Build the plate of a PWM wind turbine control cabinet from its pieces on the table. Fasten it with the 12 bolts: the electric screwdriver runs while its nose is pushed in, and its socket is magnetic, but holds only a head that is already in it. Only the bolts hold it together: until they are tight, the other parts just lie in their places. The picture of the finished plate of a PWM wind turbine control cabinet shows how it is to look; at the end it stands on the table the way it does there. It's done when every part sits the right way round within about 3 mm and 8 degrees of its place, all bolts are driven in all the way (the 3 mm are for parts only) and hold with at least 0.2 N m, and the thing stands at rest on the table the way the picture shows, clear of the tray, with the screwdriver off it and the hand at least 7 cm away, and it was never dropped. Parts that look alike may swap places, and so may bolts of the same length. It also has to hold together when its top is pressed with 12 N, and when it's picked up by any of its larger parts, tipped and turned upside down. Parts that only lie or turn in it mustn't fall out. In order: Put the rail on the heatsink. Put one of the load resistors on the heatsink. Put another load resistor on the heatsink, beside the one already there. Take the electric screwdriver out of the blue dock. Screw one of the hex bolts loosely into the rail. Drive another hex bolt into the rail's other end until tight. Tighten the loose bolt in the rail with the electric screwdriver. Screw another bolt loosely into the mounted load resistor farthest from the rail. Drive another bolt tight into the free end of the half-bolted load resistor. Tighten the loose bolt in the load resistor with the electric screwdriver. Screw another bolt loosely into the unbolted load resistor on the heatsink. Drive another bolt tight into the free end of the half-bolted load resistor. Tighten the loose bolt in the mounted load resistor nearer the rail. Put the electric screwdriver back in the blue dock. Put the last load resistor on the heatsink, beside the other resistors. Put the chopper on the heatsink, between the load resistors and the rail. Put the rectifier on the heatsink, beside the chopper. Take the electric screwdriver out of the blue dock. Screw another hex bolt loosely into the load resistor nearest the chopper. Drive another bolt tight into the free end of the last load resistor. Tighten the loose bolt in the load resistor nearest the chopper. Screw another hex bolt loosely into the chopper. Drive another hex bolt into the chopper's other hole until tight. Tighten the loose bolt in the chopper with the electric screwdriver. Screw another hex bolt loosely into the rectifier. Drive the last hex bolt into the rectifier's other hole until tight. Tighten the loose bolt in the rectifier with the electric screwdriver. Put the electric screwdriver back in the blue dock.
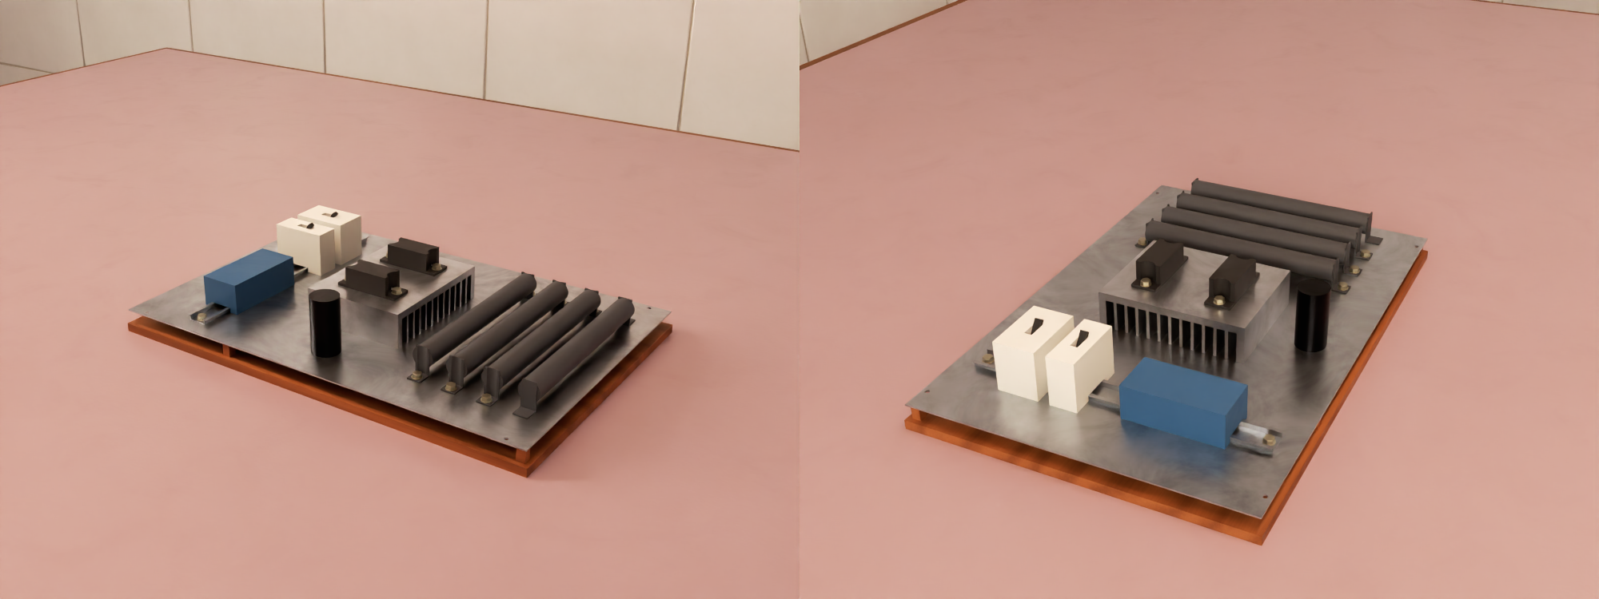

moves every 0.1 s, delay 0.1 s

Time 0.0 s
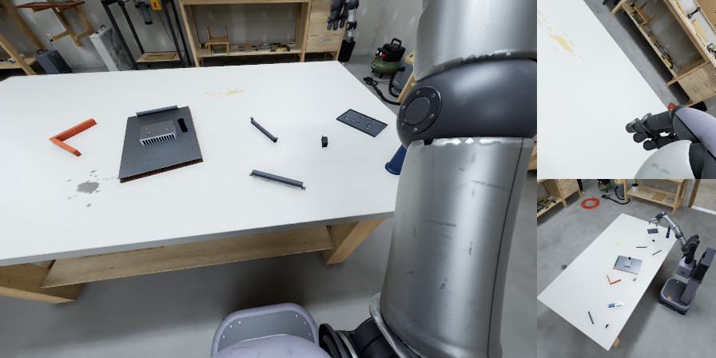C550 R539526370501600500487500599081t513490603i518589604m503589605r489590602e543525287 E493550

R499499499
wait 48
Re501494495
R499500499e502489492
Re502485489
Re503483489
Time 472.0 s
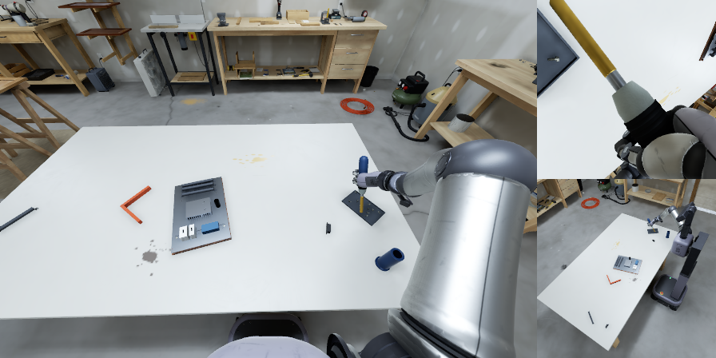C550 R592637367528547584408538509000t514555598i517560604m504532602r489547602e572550291 E500550

Rr500497499
Rr499500500
R499498499500501501500m501496497
R501498499502501501500t502513492i499492498r500502501e508502496
R505498499505502502500
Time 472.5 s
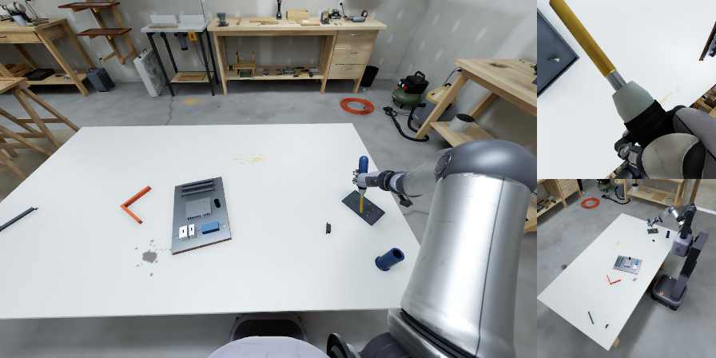C550 R592637367528547584408538509000t514556598i518560605m504532602r489545601e572550291 E500550

R511497499509502502500m501496498
R516497500514503503500t503514491
R520496500518504504500r500499500
R523496500521506505500r500499499
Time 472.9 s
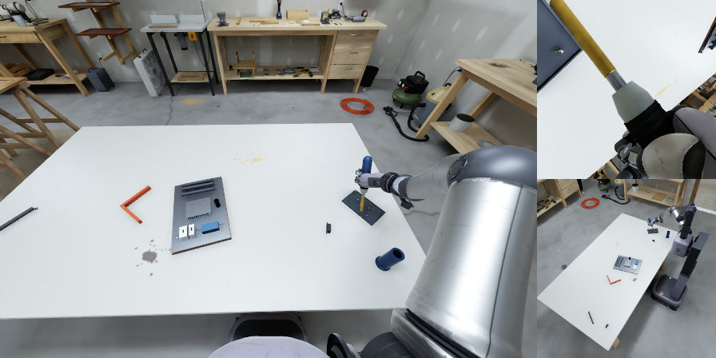C550 R595637367529540587407535514000t514555598i517560604m504531601r490546602e577551289 E500550

R524496500522506505500
R524496500522506505500r500501500
R523495500520505504500t503513492r500499500
R519495500516505504500r500498499
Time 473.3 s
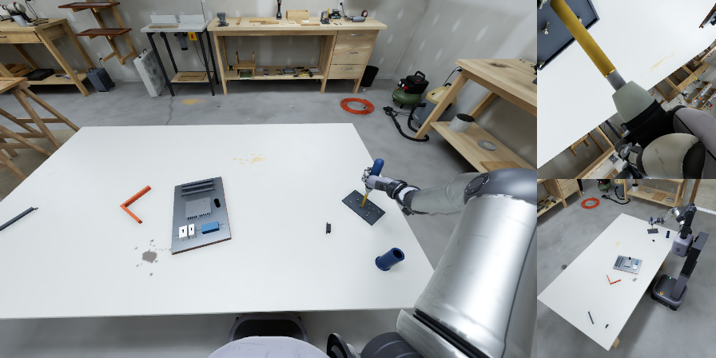C550 R603636368532521592407525527000t514556598i517560604m504531601r490545601e586558285 E500550

R514496499512503503500r500498499
Rt503514491r500501500
R503498499r500501501
R501498499501501500500
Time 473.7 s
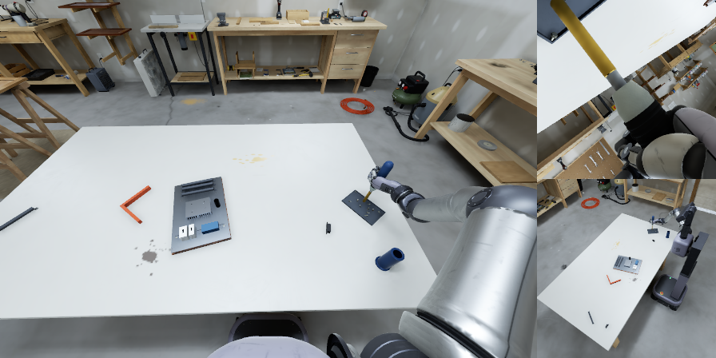C550 R608635368535508593407517534000t514555598i517560604m504531601r490544600e590564283 E500550

R499498499r500499500
Rr501500500
Rr500501500
hold
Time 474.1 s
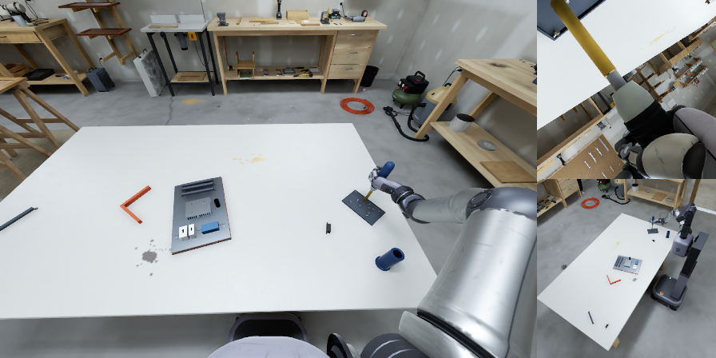C550 R609634368536507593408516535000t514556598i517560604m504531601r490544601e590565283 E500550

Rr499500500
Rr500498499
hold
Rr500499500
hold
Rr500501501
Rr500502501
R499499499
R499500499i500493499m500497498
R499501499
R500501499
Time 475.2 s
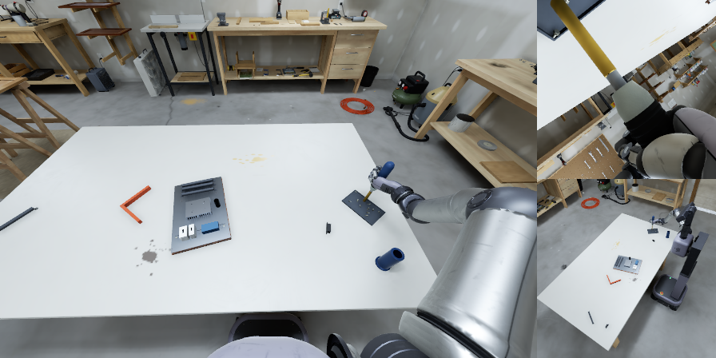C550 R609635368536507593408516535000t514556598i518560604m504531601r490546602e590565283 E500550

R500501499499499500500m500498499
hold
hold
hold
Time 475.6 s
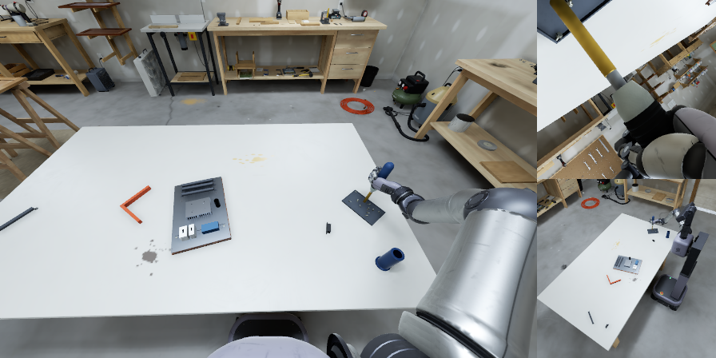C550 R609636368536507593407517534000t514556598i518560604m504532601r490546602e590566284 E500550

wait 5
R498499499t502513492
R498500499
R498501499
R498501499t503514491
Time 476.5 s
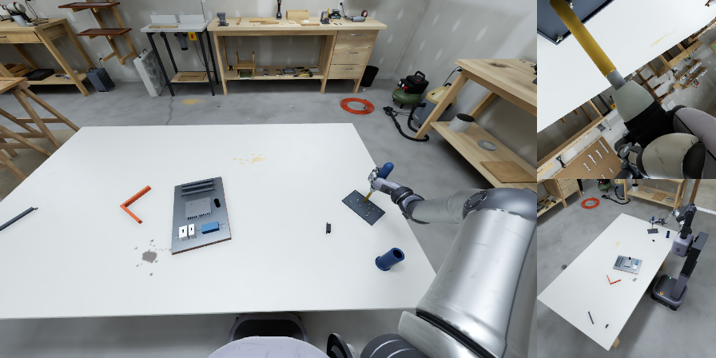C550 R609636368535507593407517534000t514555598i518560604m504532601r490546602e590566284 E500550

R499501499500501500500
hold
hold
Rt502513492
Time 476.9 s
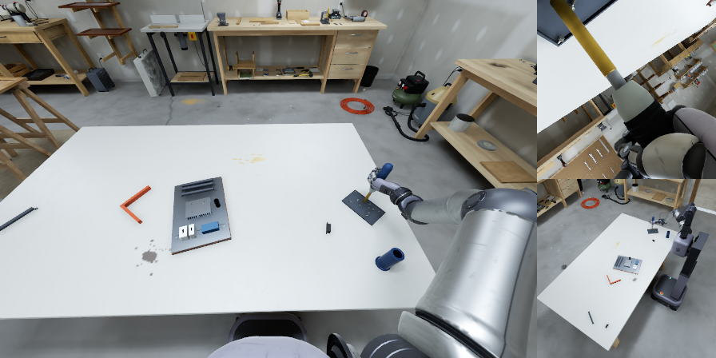C550 R609637368536507593408517534000t515556598i518561604m504532601r490546602e590566284 E500550

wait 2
Rt502514491
hold
R498498499
R498497499
R498495499
R499491499
R499489499t502513492
